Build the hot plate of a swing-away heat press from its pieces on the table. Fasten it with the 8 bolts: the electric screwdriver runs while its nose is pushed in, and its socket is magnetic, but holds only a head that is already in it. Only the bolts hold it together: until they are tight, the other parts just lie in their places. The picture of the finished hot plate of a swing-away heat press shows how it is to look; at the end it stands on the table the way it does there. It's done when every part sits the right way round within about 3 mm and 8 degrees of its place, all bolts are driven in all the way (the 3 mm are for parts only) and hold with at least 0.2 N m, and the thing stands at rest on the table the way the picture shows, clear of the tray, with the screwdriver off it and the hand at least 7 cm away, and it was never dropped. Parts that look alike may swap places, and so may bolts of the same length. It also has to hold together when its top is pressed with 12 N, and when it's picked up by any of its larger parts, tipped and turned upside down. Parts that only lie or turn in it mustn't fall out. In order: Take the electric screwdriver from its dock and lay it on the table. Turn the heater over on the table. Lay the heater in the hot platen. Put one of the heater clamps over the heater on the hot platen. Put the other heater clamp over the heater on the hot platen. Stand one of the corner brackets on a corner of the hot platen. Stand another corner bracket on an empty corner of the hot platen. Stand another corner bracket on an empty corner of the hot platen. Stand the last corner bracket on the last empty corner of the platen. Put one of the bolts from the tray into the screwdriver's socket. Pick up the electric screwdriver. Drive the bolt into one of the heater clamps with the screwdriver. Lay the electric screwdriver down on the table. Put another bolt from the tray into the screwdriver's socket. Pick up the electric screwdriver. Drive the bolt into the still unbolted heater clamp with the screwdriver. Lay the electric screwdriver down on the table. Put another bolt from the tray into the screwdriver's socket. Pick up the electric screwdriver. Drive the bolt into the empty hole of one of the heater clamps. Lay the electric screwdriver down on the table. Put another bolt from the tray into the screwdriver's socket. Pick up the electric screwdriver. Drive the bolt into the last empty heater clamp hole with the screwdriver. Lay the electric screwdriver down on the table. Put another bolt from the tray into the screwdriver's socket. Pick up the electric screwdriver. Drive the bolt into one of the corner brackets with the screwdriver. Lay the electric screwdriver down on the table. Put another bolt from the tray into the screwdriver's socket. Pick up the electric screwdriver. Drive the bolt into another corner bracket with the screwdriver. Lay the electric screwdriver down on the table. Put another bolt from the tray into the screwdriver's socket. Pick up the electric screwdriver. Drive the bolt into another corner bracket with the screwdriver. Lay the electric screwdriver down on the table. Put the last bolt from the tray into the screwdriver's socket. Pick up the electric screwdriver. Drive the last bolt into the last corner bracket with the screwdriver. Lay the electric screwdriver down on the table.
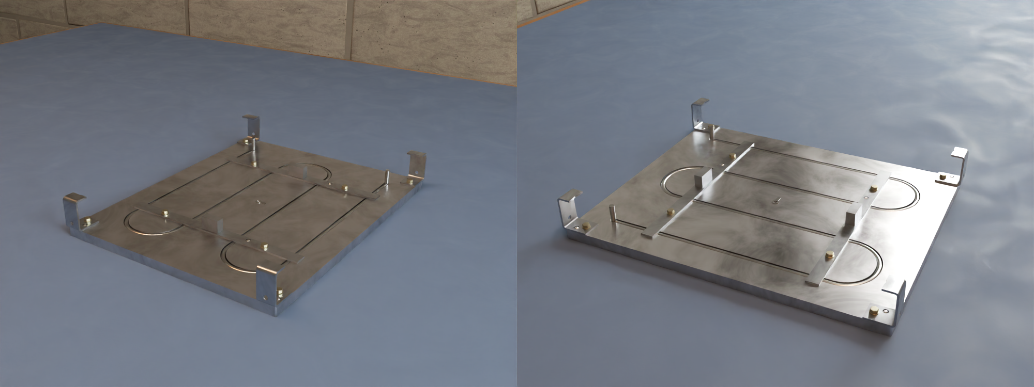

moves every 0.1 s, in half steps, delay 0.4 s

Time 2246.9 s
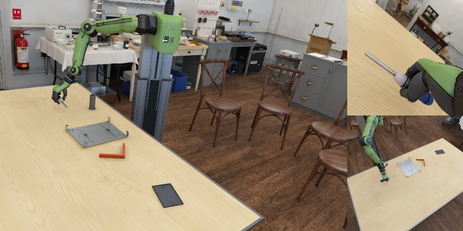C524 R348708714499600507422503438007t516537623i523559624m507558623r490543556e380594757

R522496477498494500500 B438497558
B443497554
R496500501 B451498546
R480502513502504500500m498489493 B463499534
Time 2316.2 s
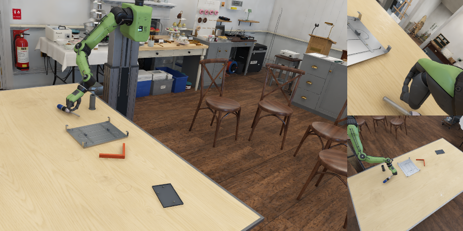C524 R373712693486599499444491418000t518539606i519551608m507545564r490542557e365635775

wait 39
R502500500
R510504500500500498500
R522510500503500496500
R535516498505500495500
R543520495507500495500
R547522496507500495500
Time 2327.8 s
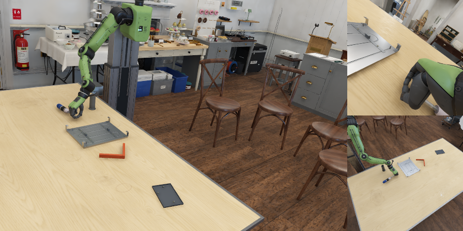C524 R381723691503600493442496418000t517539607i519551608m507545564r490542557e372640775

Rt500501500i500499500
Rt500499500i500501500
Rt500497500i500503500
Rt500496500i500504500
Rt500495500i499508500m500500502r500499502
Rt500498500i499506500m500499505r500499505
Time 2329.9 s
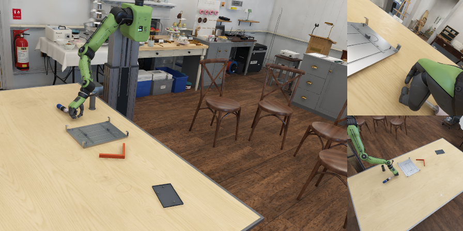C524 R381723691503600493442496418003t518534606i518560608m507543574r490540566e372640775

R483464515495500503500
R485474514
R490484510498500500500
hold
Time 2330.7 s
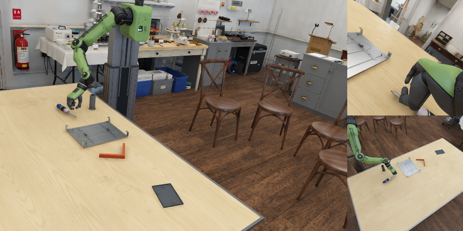C524 R376710694500599487443490419003t518534606i518560608m507543574r490540566e359630778

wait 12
Rt500497505i499505506m499500504
Rt500484515i497518516m498505523
Rt500470518i502534517m497528544
Rt499463512i505534509m500552544
Rt499470502i504522500m501552526
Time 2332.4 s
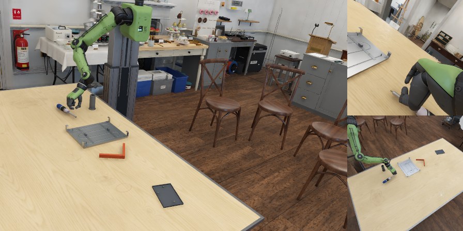C524 R376710695500599487443490419003t518534606i518560608m507543574r490540566e358630778

Rt497483498i504511498m501537506
Rt498493498m501518500
hold
hold
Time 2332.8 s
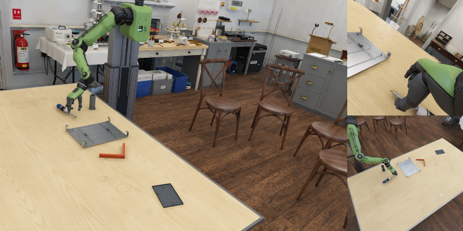C524 R376710695500599487443490419062t518505625i519594627m505568619r490540566e358630778

hold
hold
hold
hold
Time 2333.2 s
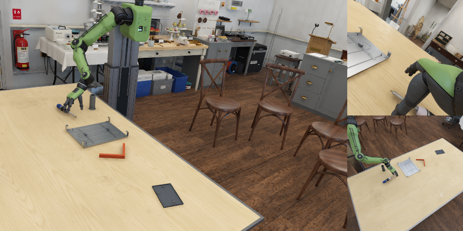C524 R376710695500599487443490419096t515488623i523606624m506606625r490540566e358630778

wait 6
R495492503500500502500t500513502i501493501m500492500
R482480511499498504500t500517502i501488501m500488500
R465468524499496508500t500516501i500487500m500489500
R444464543502496513500t500511500i500489500m500488500
R429474557504500513500t500504500i500490500m500488500
R426498566507508507500t500504500i500495500m500495500
R436522564506512501500i500496500m500495500
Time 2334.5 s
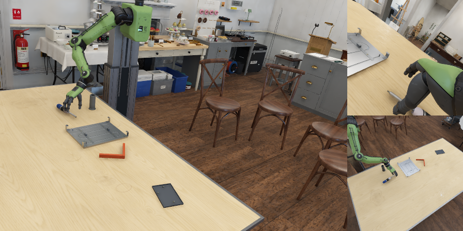C524 R374707696498599487444488418080t515501625i524595626m506597625r490540566e356627778

R455534551505516495500t500509499m500497499
R474530534503514494500t501521497i499491499m500490498r500500498
R489516518t500499500i500499500m500499500r500500501
Ri500502500r500500501
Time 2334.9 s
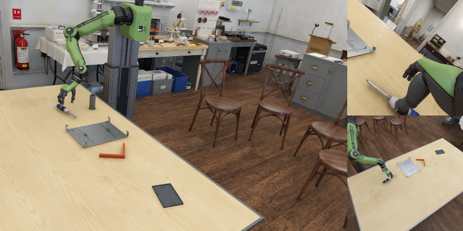C524 R359704708491599490443486419062t515509625i524585625m506586626r490540566e346612778

hold
hold
hold
hold
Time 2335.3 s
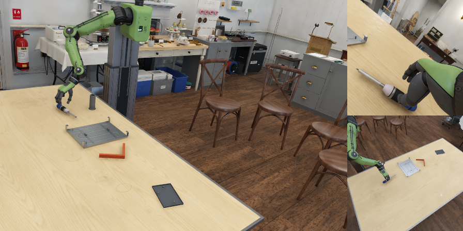C524 R355709714493599492437489423047t516518624i523580625m506581625r490540566e344612781

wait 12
R500504500
R498514498500500498500
R498524498502502498500
R498536500502502498500
R500540500505502497500
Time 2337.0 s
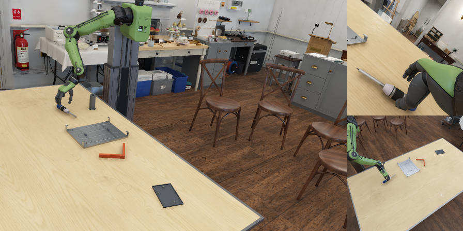C524 R355709714493599492437489423058t515511624i524583625m506583625r490540566e344612782

R500536500
R500528500502500498500
R500522500502500498500
R500514500
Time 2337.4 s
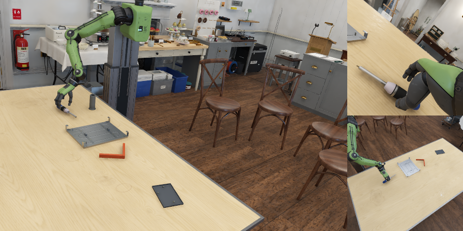C524 R354714714494600493436491424058t515511624i524583625m506583625r490540566e347618784

R502506500
hold
hold
R500500500
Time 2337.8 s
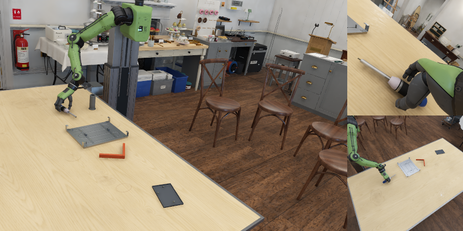C524 R354720714496600496436494424058t515511624i524583625m506583625r490540566e351624786

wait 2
R500498500
hold
R500498500
hold
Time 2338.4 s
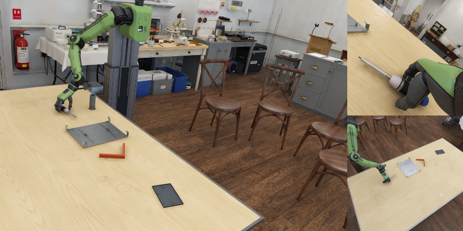C524 R355721714496600496435495424058t515511624i524583625m506583625r490540566e351625786

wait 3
Rt500504500i500497500m500497500
Rt500506500i500495500m500495500
Ri500495500
Rt500501500i500499500m501500500
Rt500507499i500496500m500496499r500500499
Rt501517497i499492499m500491498r500500497
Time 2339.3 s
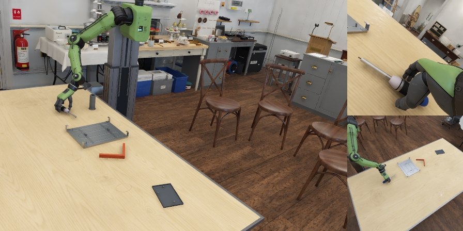C524 R354721714496600496435494424057t515511624i524583625m506582625r490540566e351625786

Rt502528493i499486497m500486496
Rt500495501i500501500m500502501r500500501
Rt499487502i501505501
Rt499485502i501506501m500506502
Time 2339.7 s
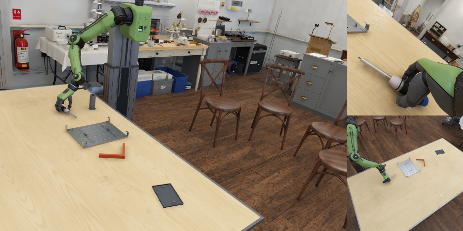C524 R354721714496600496435494424047t515517624i524578625m506579625r490540566e351625786

Rt499494501i500502501m500502501
Rt500499500
Rt500506500i500497500m500496500
Rt500507500i500494500m500494500
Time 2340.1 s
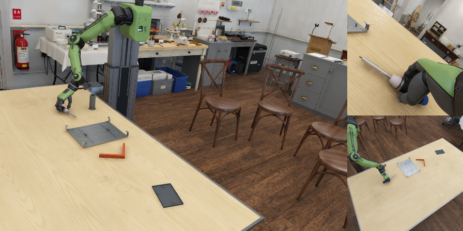C524 R355721714496600496435494424038t515522624i523574625m506575625r490540565e351625786

Ri500494500m500494500
Rt500501500i500499500m500499500
Rt501508498i500496499m500495498r500500499
Rt501517496i499491498m500492497r500500497
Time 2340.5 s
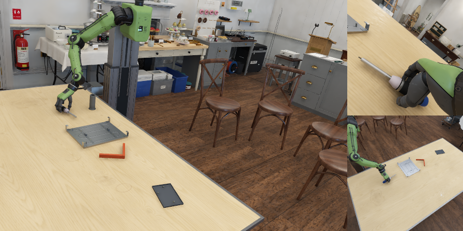C524 R354721714496600496435494424044t515517625i523576626m506576626r490540566e351625786

Rt501519495i499490498m500491497
Rt502522493i499489497m500489496r500500497
Rt503526491i499487496m499487495r500500497
hold
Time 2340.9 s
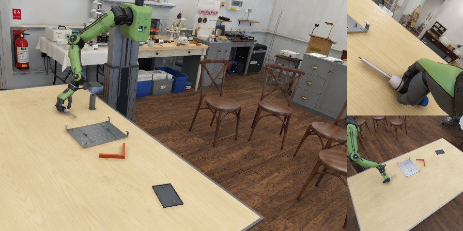C524 R354721714496600496435494424033t515523624i524571626m506571625r490540566e351625786

Rt503526491i498486496m499486495r500500497
hold
Rr500501497
hold
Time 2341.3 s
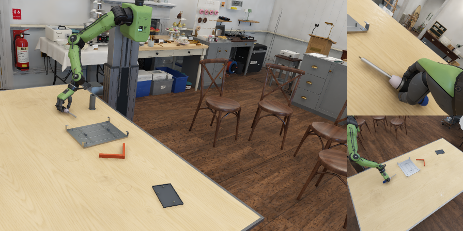C524 R354721714496600496435494424026t515528623i524568625m507568624r490540562e351625786

Rr500501498
Rr500501499
Rr500501499
Rr500501499
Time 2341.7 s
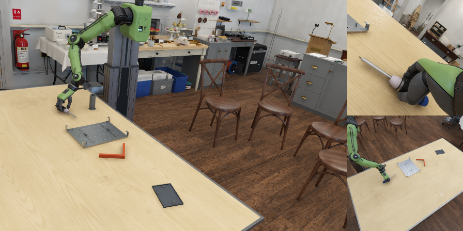C524 R354721714496600496435494424026t515527624i523568625m506568624r490540559e351625786

R500494500r500501499
R500486500
R500476500498500502500
R500464502496500501500t502527490
R502460502496498501500
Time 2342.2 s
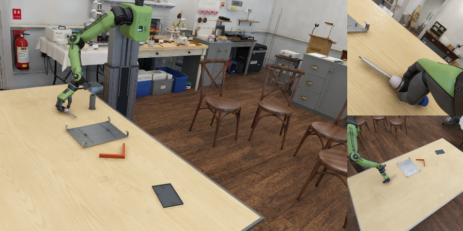C524 R354721714496600496435494424026t515527624i523568625m506568624r490542556e351625786

R502468502
R502480502
R502490502t502526491
R502496502500500500500
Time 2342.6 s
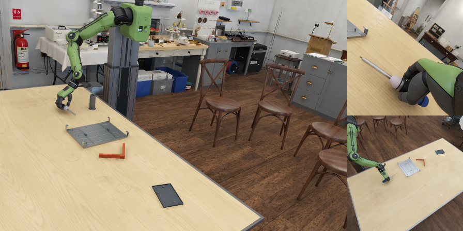C524 R354715714495600494436492424026t516527624i523568625m506568624r490543556e348621785

hold
hold
hold
hold
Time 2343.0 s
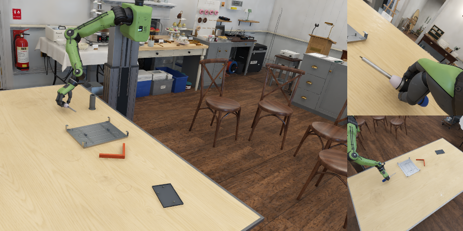C524 R354712714495600493436491423026t516527624i523568625m506568625r490543556e346616783

hold
Rt501526491
hold
hold
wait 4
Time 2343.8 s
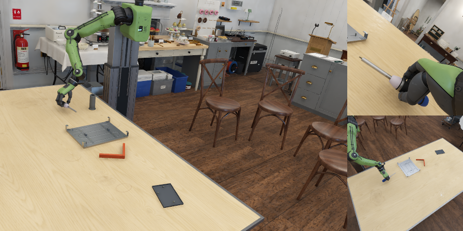C524 R354712714495600493436491423026t515527624i523568625m506568625r490543556e346616783

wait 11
Rt503526491
hold
hold
hold
hold
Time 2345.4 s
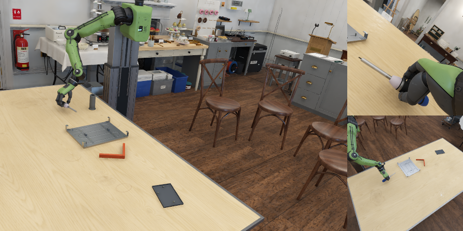C524 R354712714495600493436491423026t515527624i523568625m506568625r490543556e346616783

Rt502526491
hold
hold
hold
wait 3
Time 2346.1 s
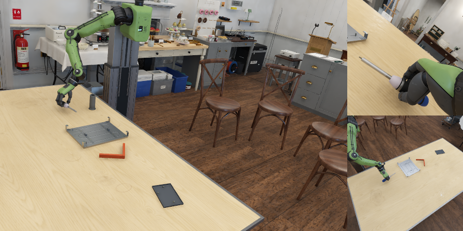C524 R354712714495600493436491423026t515527624i523568625m506568625r490543556e346616783

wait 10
R500482502498500500500
R499462504496500501500
R505458493497490504500
R516470478501478504500
R521484471505468507500
R521494475507464507500
R520496477507464507500
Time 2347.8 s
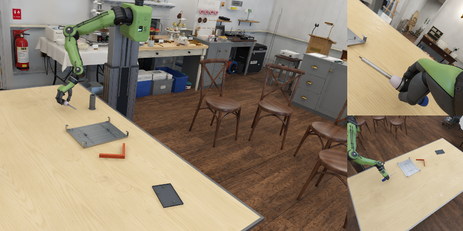C524 R354707714494599491437490423026t515527624i523568625m506568625r490543556e344611781

R520494477507464507500
R521492475505464507500
R521490475505464509500
R521490475503464509500
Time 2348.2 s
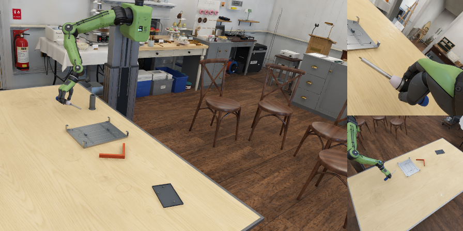C524 R358705709492599493456490410026t515527624i523568625m506568625r490543556e343606777

R522490477503464509500
R522490477501464508500
R522488477501464508500
R520488477499464508500
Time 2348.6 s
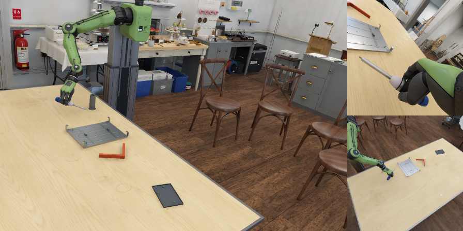C524 R362703704487599494482492402026t515527624i523568625m506568625r490543556e344605774

R522488479498462510500
R522488479496462510500
R522488479496464510500
R521488481494466509500
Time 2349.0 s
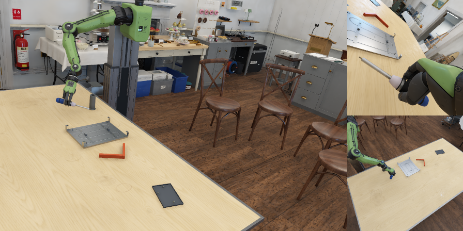C524 R365702699483598491508492401026t515527624i523568625m506568625r490543556e344604772

R523488484494464509500
R521488483493464507500
R521486483493464507500
R521486483490464509500
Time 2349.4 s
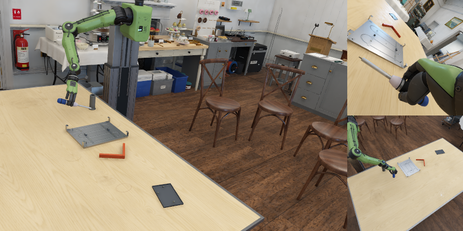C524 R369699694479597484535492407026t515527624i523568625m506568625r490543556e345604770

R521486485490464509500
R518486487488466508500i499487496
R518484487488466508500
R520484489489466506500
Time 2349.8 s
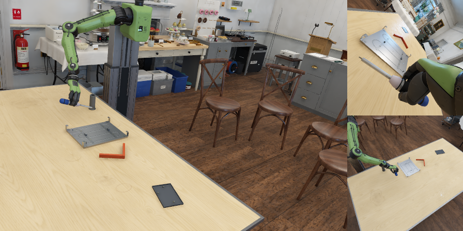C524 R374697690479594474558491419026t515527624i523568625m506568625r490543556e345604769

R520484489489466506500
R520484489487466506500
R520484491485466506500
R519484493483466505500
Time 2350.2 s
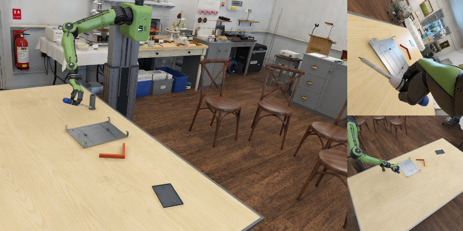C524 R377694686482590461577489438026t515527624i523568625m506568625r490543556e346604768

R519484495483468505500
R519482495481468503500
R517480497481468503500
R516482499479468503500
